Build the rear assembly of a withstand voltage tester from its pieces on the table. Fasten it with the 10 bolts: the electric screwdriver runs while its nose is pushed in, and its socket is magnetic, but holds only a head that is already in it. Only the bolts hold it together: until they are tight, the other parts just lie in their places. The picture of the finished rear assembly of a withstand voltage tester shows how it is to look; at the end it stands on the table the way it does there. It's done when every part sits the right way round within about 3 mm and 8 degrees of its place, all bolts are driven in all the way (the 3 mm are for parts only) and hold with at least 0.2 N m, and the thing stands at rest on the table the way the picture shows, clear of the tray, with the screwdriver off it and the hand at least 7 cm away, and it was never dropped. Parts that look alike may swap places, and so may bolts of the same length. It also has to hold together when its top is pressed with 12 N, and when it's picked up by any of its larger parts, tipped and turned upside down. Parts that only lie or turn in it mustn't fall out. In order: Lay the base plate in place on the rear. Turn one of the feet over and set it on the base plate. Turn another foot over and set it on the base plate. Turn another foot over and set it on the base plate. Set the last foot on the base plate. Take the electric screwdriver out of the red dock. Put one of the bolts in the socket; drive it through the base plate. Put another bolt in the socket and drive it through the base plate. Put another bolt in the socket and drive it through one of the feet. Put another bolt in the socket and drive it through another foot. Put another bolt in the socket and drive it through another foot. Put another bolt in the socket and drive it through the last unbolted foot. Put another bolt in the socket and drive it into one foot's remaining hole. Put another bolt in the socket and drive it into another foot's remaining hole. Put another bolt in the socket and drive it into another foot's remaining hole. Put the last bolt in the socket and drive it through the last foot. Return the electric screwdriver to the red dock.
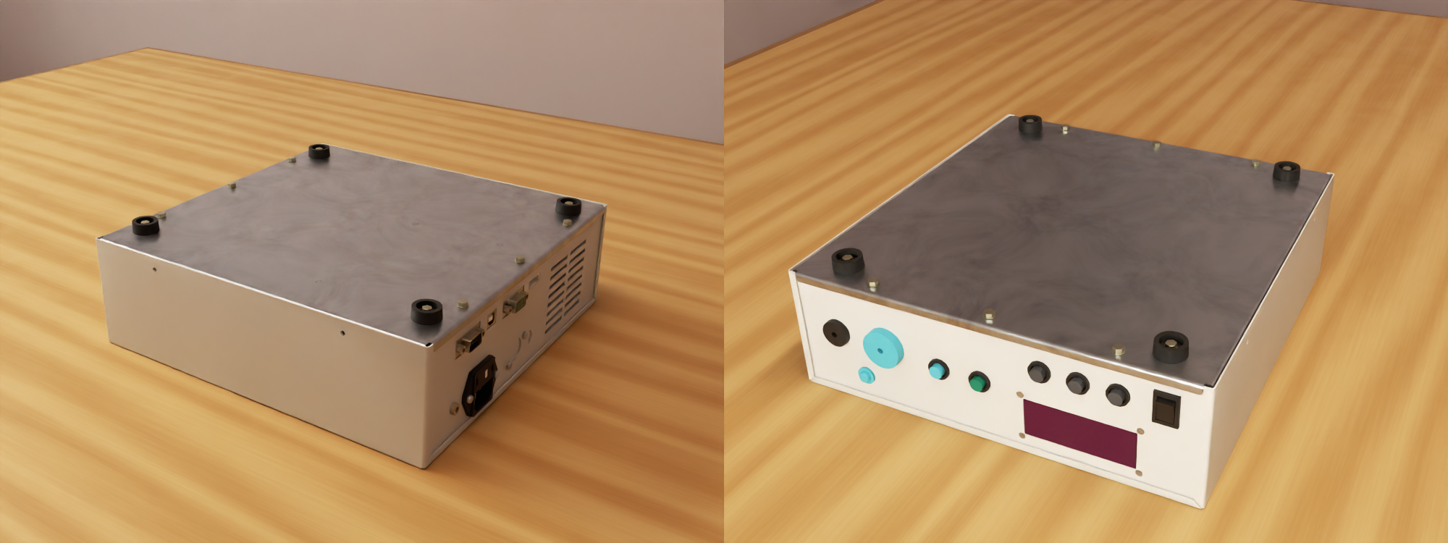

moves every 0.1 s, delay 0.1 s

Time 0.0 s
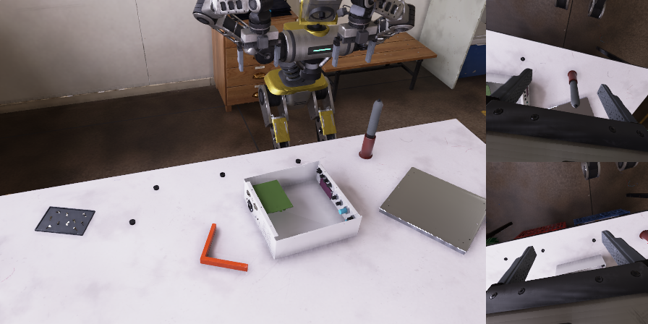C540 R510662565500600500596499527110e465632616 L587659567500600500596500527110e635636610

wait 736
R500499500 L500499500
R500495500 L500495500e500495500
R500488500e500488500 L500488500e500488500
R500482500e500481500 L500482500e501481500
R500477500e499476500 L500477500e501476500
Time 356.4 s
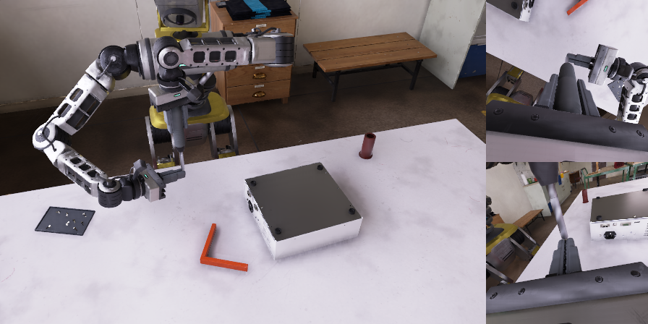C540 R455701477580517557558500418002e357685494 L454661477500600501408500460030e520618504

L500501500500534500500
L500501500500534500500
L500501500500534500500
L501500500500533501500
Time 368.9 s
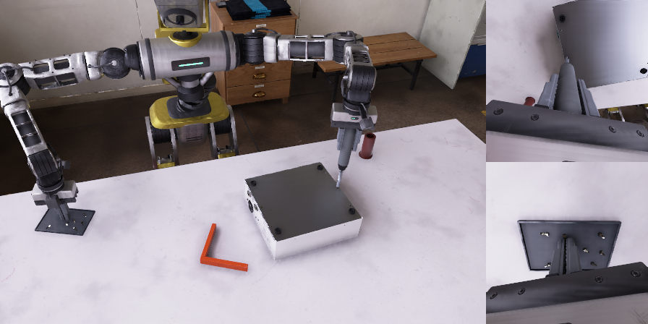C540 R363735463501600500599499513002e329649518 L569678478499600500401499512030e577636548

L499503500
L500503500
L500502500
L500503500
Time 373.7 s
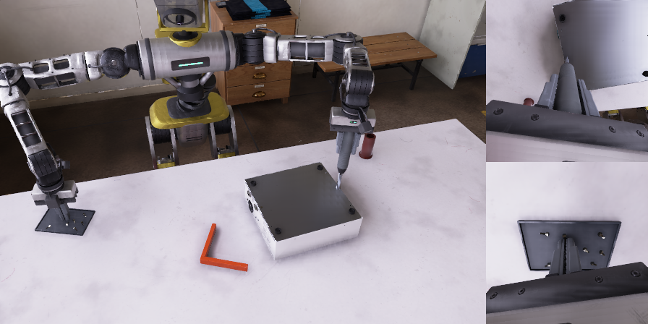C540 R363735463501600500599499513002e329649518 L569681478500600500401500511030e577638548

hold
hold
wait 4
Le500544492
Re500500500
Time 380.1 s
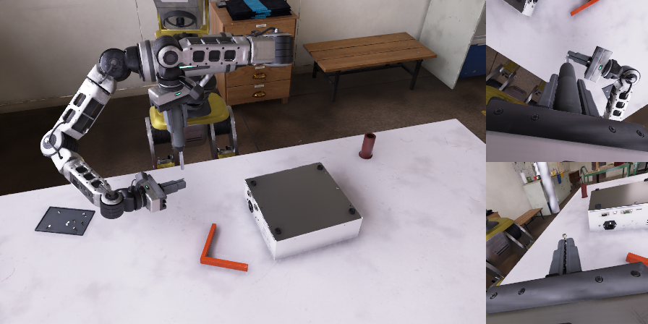C540 R454709477581517557558500418002e360691496 L454661477500600500423500436030e520617505

R501481502
R501482502
R501487501
R500492500
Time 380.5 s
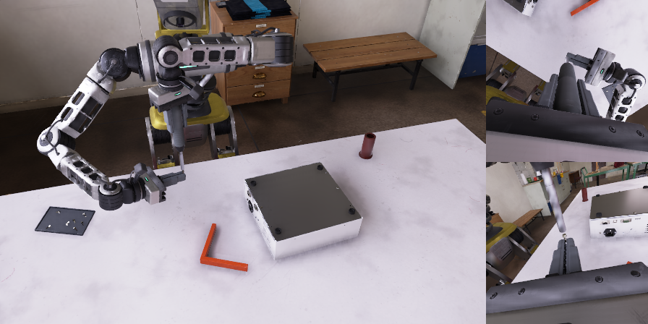C540 R455702477581517557558500418002e358689496 L454661477500600500423500436030e520617505

R499496500e498496497
R500497500
hold
hold
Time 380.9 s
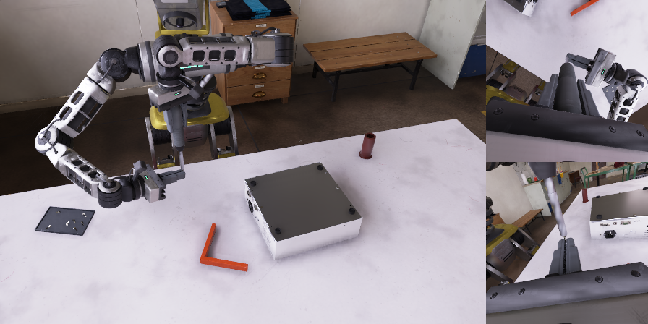C540 R455701477580517557558500418002e357688495 L454660477500600500423500436030e520617505

hold
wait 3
L500501500500501500500
L500501500500508500500
L500500500500518500500
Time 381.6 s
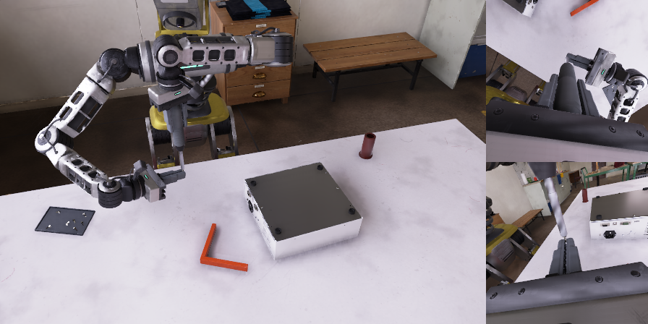C540 R455701477581517557558500418002e358688495 L454660477500600500418500443030e519617505

L500500500500526500500
L500501500500532500500
L500501500500534500500
L500501500500534501500
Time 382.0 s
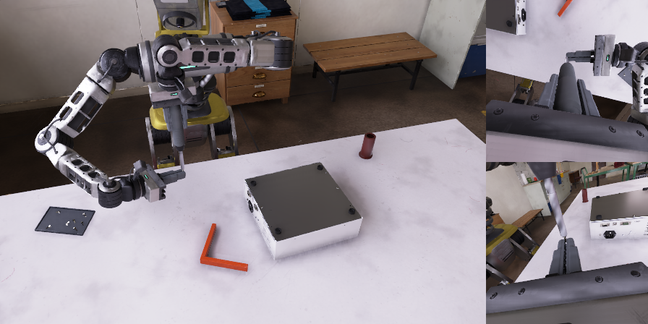C540 R455701477581517557558500418002e358688495 L454660477501600500402501481030e519620504

L500501500500534501500
L499501500499534501500
L499500500500530501500e501497502
L500500500500526500500
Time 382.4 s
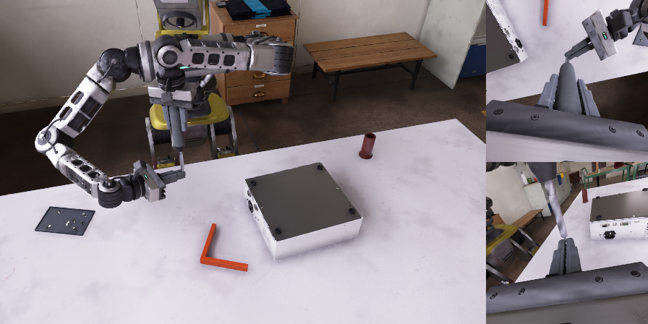C540 R455701477581517557558500418001e357688495 L454661477500600500406500535030e519621503

L500499500500516500500e501496502
hold
hold
hold
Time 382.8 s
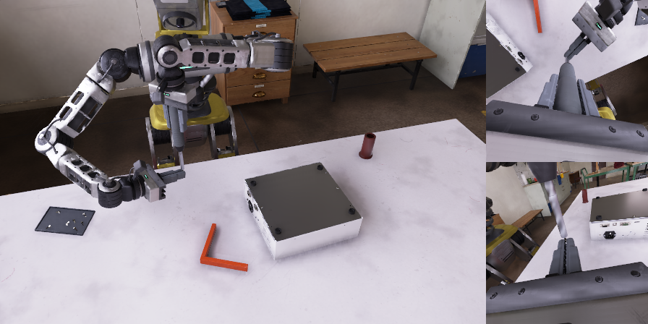C540 R455701477581517557558500418002e357688495 L454661477500600500410500544030e519620504

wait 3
R500501500500500500515
R500501500500500500508
hold
hold
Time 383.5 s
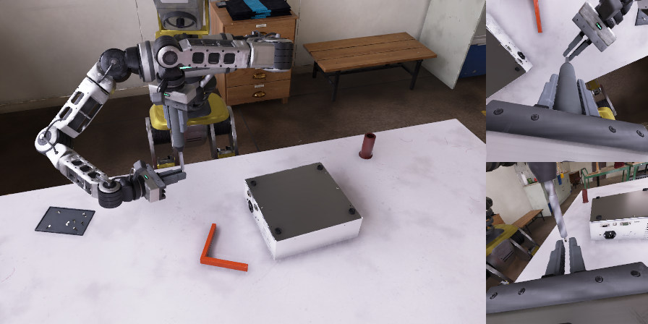C540 R455701477581517557558500418009e358688495 L454661477500600500410500544030e519620504

hold
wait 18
R498500499
R495501497 L500498500
R487502495499500502500 L503497501
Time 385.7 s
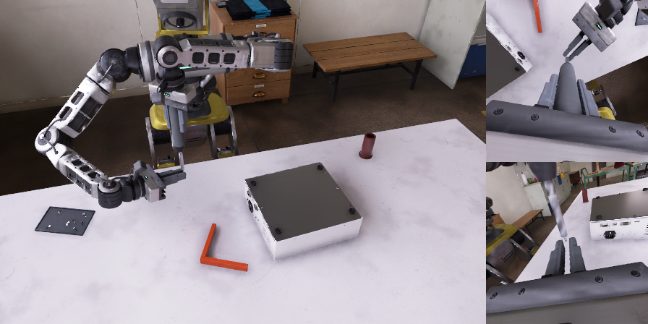C540 R454701477581517557558500418009e357688495 L454661477500600500410500544030e519620504

R479502494499501505503 L507496502
R470503495499502510503 L516495504500498500500
R463505497498502514503 L527495507500497500500
R456505498497502518496 L538496509500496500500
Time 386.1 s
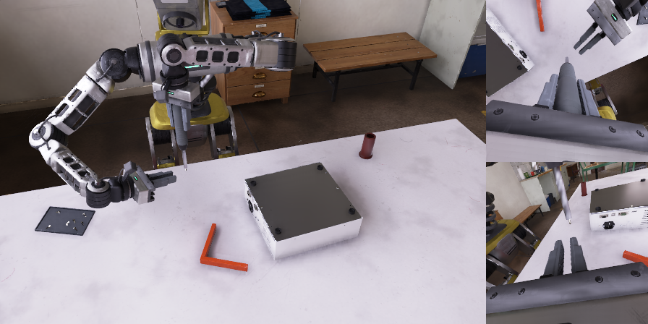C540 R441703474579530554555506417012e349681498 L461659479500600500409500541030e526620505

R450504498496503521500 L546497510500495500500
R447504499496504522500 L549498510500494500500e544494523
R447504498496505522500 L548499511500494500500
R449505498496506521500 L548499511500495500500e540500526
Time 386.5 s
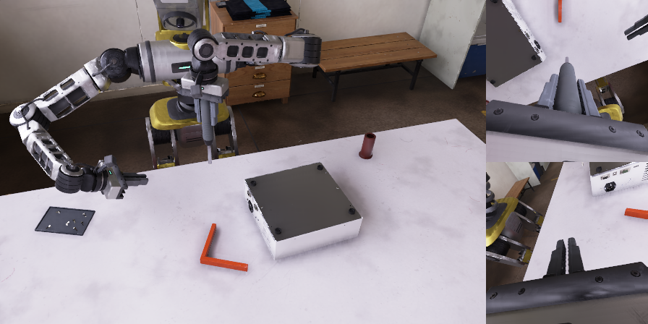C540 R418705473568557547546517413006e338667505 L482659483500600499406500534030e545619515

R450505498495506520500 L548499509500495500500
R448504498495506520500 L547499510500495500500
R446503498494507521500 L545500511501495499500
R445505498493508521500 L546499511501494499500
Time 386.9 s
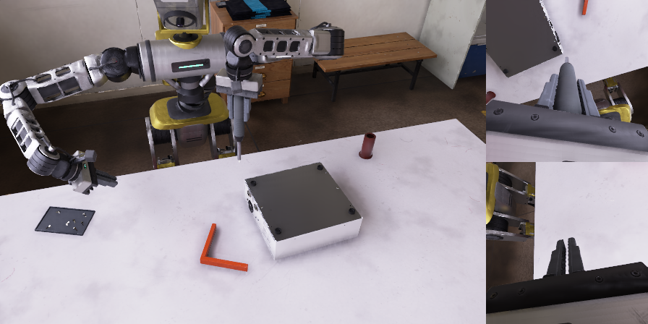C540 R398707472553576536532521408006e331654514 L500659488499600499404500527030e561622527

R446508498493508520500 L548498511500494500500e528505536
R451514497493509519500 L549499511500495500500e525502540
R455521496492509519500 L549500510500495500500
R457528496491509519500 L548503510500494500500
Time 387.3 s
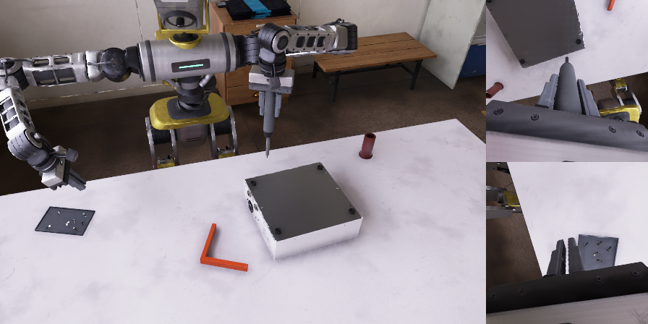C540 R373713470528594519511516402006e328643523 L524659493499600500402499518030e572625543

R459532497490510518500 L547507511500494499500
R464530498491509516500 L548511511500495499500
R470525498493507513500 L547514510500495500500
R478518499495505509500 L544515509500494500500
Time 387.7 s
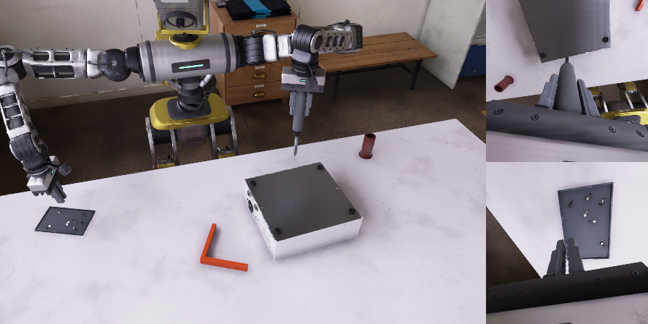C540 R357726469506600504495504400006e328639526 L545664498499600499400499510030e579634558

R486511499497503506500 L538513508500495500500
R493506500498501504500 L527509506500497500500
L517505503500498499500
R499500500 L508502501
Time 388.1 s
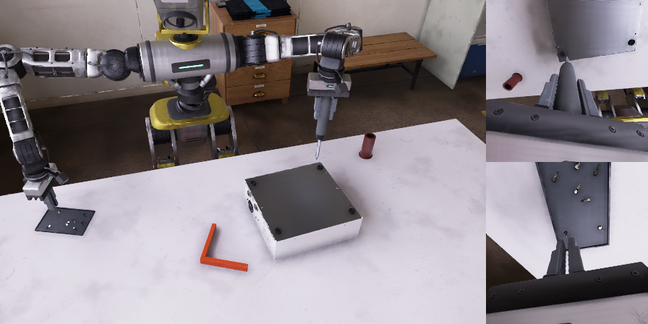C540 R353729469500600500492500400006e328638526 L558669501500600499400500504030e580638565

hold
hold
hold
hold
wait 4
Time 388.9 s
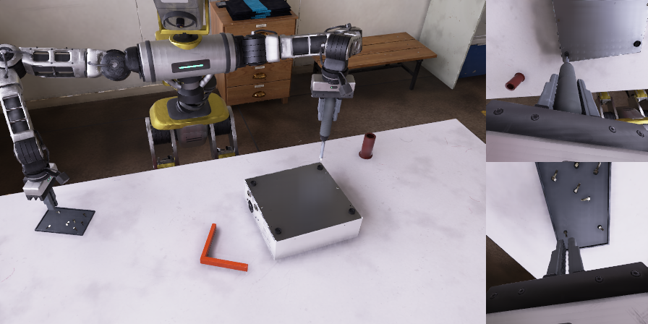C540 R353729469500600500492500400006e328638526 L558669501500600499400500504030e581638566

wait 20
R500501500 L500501500
R500505500500501500500 L500506500
R499510500500502500500 L501511500e500500504
R499512500500502500500 L501513499
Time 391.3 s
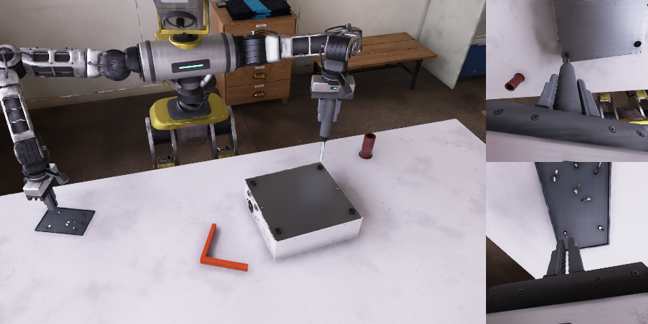C540 R353731469500600500492500400006e328639525 L559671501500600499400500504030e581639567

R499512501 L501512499
R500509500500501500500 L501510500
R500505500 L500506500
R500502500 L500503500
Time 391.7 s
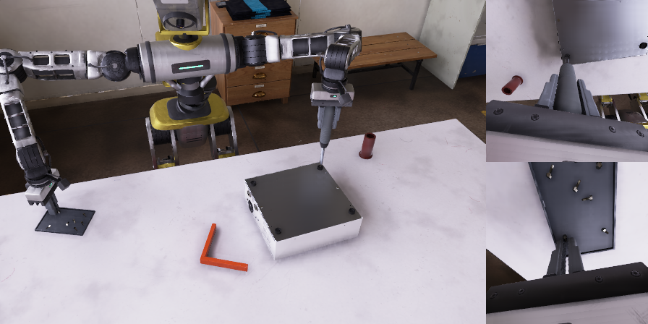C540 R353735469500600500489500401006e328642524 L559676501500600500400500504030e581640567

L500502500
hold
R500501500501500500494 L500502500
hold
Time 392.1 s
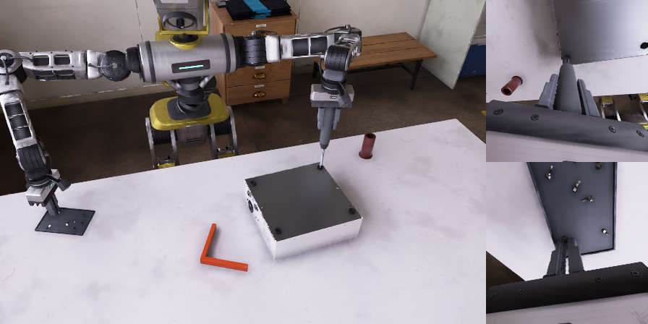C540 R353735469500600501489501401001e328642524 L559677501500600499400500504030e581640567

hold
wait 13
L500501500
L500499500
L500498499
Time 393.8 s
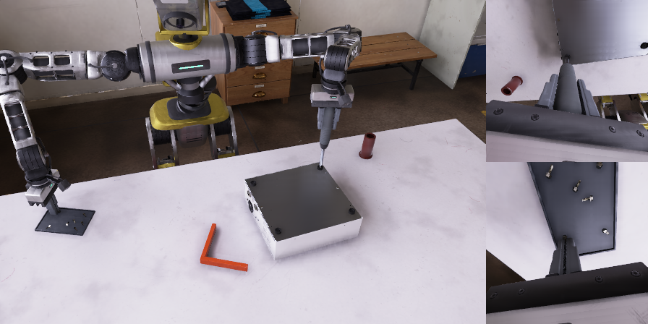C540 R353735469500600501489501401002e328642524 L559676501500600499400500504030e581640567

hold
hold
L499499500
L499501499
L499502499
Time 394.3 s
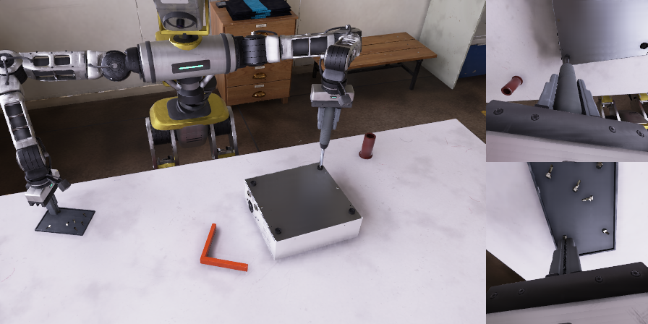C540 R353735469500600501489501401002e328642524 L559677501500600499400500504030e581640567

L500501500
L500500500
hold
hold
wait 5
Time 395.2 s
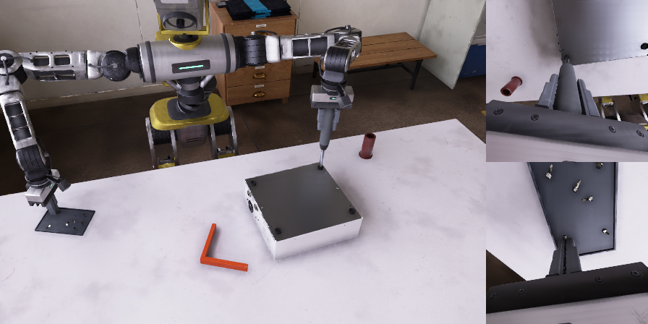C540 R353735469500600501489501401002e328642524 L559677501500600499400500504030e581640567

L499498501
L499499501
hold
L500501500
L500502500
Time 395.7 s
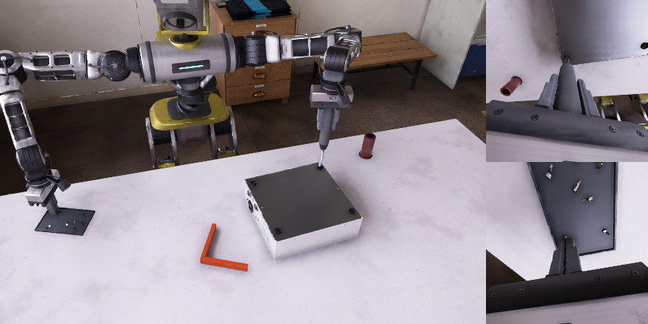C540 R353735469500600501489501401002e328642524 L559677501500600499400500504030e581640567

L500502500
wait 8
L499501499
hold
L498501499
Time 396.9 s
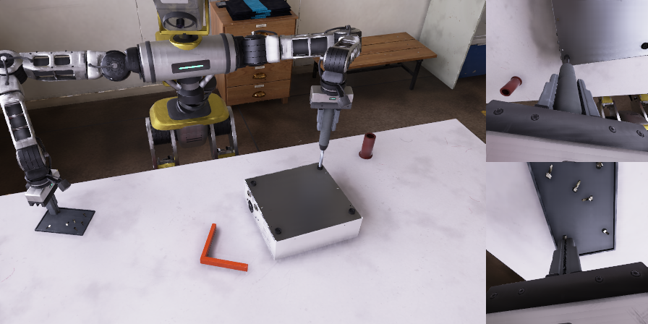C540 R353735469500600501489501401002e328642524 L559678501500600500400500504030e581640567

hold
L498501498
L499500499500500501500
hold
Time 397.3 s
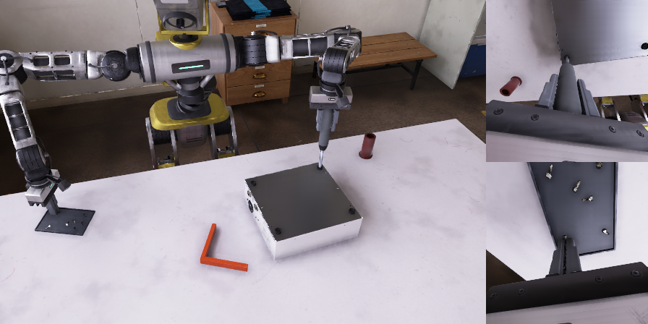C540 R353735469500600501489501401002e328642524 L558678500501600500400501504030e581640567

hold
hold
hold
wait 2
L499501499
